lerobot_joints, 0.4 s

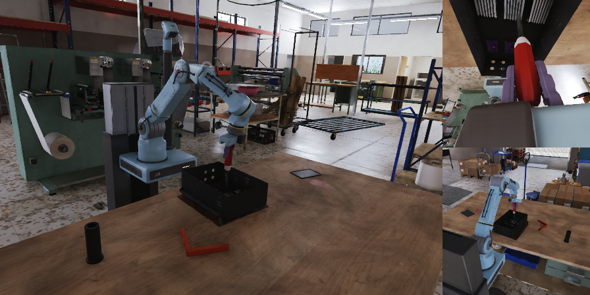R joints -2 39 0 78 -29 89 -38, 611 13 226, -20 -5 -98, 25 -97 0, 27. Torso joints 481. Base. Camera 1338 -778 559, -67 69 -28, 70 71 4
{"j1.pos": -2.3, "j2.pos": 38.6, "j3.pos": -0.1, "j4.pos": 78.2, "j5.pos": -28.6, "j6.pos": 89.1, "j7.pos": -37.9, "grip.pos": 37, "t1.pos": 481.4, "forward.pos": 0.0, "left.pos": 0.0, "turn_left.pos": 0.0}

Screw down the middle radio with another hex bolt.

{"j1.pos": -2.1, "j2.pos": 35.6, "j3.pos": -0.1, "j4.pos": 83.8, "j5.pos": -27.4, "j6.pos": 85.8, "j7.pos": -36.5, "grip.pos": 0, "t1.pos": 481.5, "forward.pos": 0.0, "left.pos": -0.1, "turn_left.pos": 0.0}
